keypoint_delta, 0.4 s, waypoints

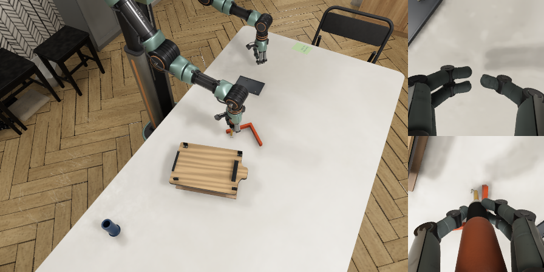R 76 971 705, -1 98 18, -35 -17 92, 18, tips 0 -18 145, 12 16 146, -12 18 146. L 252 1039 1196, 0 100 1, -30 -1 95, 11, tips 0 15 130, 12 -14 131, -12 -14 131. Base. Camera 1088, -4 83 56, 100 5 0

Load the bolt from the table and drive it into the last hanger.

R498507501496497512506502485t500531484i500479491m500472486 L500500500501500496498500504t500499500i500500500m500500500 B500500500
